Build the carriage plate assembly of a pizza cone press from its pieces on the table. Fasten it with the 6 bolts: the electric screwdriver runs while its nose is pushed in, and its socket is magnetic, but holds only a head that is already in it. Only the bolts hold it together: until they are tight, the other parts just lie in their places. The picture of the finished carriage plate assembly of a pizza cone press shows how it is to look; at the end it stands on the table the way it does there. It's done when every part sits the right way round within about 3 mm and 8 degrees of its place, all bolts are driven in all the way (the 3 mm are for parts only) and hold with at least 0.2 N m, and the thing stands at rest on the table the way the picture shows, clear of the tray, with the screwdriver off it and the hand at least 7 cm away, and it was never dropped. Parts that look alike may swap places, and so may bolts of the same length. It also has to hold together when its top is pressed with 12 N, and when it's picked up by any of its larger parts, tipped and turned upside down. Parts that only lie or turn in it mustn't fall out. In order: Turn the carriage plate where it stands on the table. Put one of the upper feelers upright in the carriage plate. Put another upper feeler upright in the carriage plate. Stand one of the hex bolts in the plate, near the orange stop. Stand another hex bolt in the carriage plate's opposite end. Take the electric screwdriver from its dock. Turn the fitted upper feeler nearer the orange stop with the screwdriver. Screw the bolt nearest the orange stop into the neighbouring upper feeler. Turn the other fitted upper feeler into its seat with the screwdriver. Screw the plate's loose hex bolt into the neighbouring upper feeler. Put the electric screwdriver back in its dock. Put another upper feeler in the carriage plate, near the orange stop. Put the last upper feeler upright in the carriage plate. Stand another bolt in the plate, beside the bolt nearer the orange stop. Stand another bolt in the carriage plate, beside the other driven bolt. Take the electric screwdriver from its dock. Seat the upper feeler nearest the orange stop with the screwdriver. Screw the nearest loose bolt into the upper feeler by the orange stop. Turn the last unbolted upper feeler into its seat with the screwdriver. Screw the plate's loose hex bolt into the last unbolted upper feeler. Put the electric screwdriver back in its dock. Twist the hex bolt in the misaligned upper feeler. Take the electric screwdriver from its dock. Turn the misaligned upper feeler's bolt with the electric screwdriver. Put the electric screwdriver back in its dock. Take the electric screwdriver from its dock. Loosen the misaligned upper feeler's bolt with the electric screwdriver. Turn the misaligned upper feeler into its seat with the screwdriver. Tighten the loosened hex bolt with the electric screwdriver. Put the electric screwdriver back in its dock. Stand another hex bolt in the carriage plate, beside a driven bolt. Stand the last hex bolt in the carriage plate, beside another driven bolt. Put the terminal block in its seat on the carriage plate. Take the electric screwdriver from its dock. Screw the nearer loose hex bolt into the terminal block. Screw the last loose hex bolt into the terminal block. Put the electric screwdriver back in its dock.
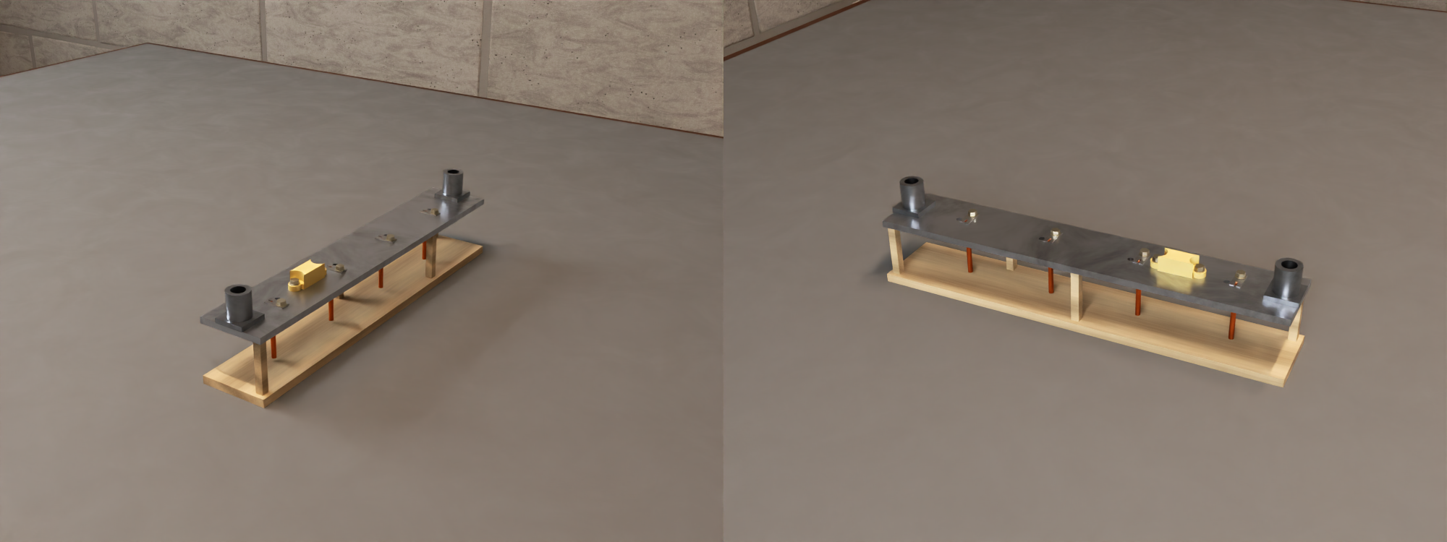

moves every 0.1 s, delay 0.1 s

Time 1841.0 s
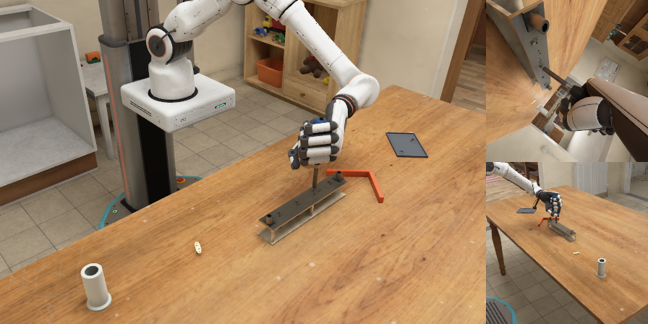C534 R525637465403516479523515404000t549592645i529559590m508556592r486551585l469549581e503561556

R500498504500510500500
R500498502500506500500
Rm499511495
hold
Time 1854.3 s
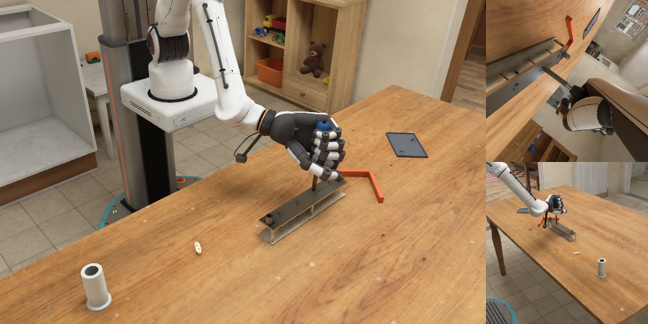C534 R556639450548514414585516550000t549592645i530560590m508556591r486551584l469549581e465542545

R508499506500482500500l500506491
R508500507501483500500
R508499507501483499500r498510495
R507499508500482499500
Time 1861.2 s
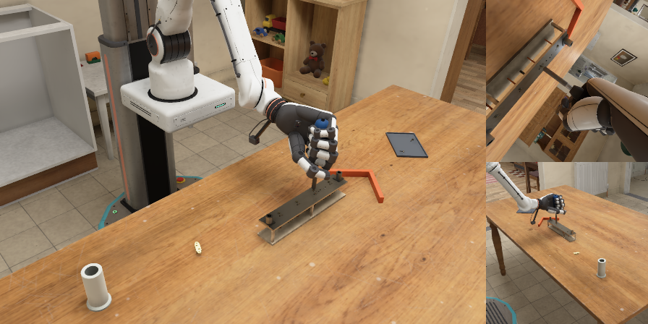C534 R545638447501515401599515503000t549592645i529559590m508555591r486551584l469549580e470536557

R493497503500514500500
R493496504500514500500l500506491
R493496503500514499500
R493497502500515499500
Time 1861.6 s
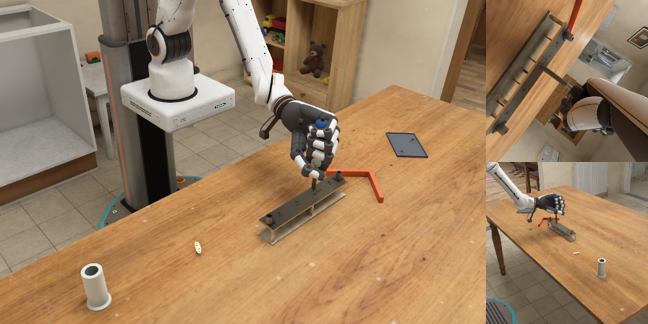C534 R541638448480515403597515482000t549592645i529559590m508555591r486551584l469549580e473537560

R494498503500515500500i500501496
R494498505500515500500
R494497505500515500500r498510496
R494497505500514500500l500507492
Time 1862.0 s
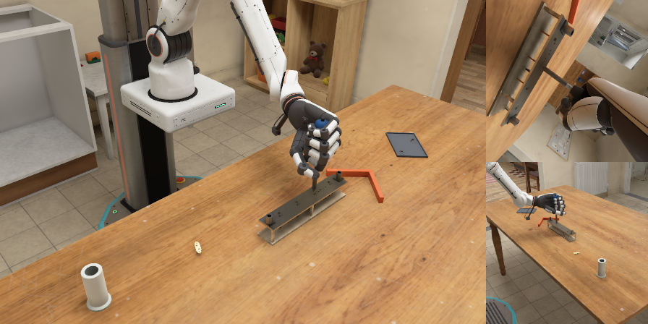C534 R537638449462515409592515464000t549592645i529560590m508555591r486551584l469548580e478538562

R494498506500514500500
R494497506500515499500
R494498505500515499500
R495498505500515500500
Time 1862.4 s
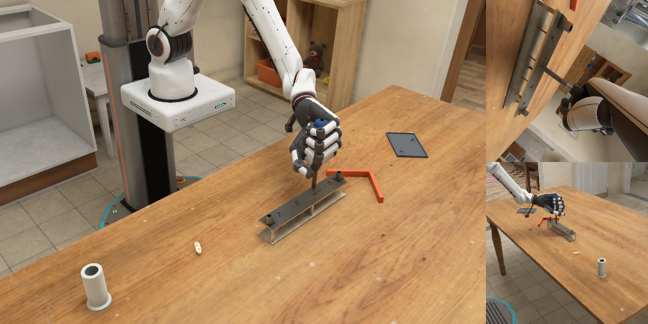C534 R532638452442515420581515443000t549592645i529560590m507556591r486551585l469549581e484541562

R496497505500515500500
R497497505500514500500m500511496
R496498506500515500500l500506491
R496498507500515500500
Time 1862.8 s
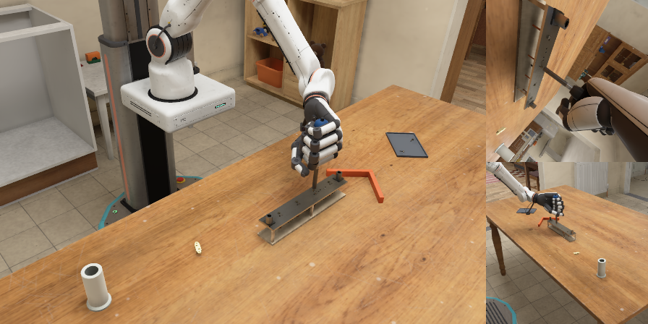C534 R529638455426515434567515428000t549592645i529560590m508556591r486551585l469549581e489545561

R496497508500514499500
R496497507499514499500
R497497507499515500500
R498498507500515500500i500500496
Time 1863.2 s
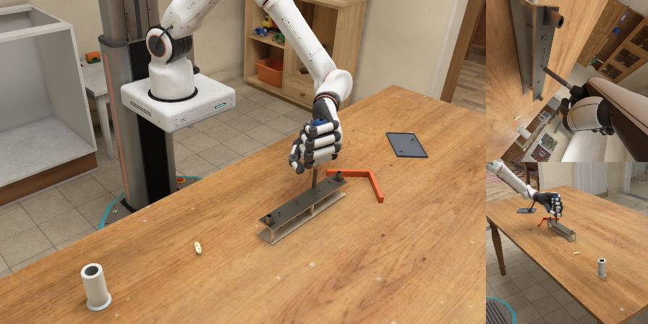C534 R527637459414516452551515415000t549592645i529560590m508556592r486551585l469549581e495550560

R499497507500515500500
R498497508500515500500
R498498508500515500500
R499498507499514500500r499510496
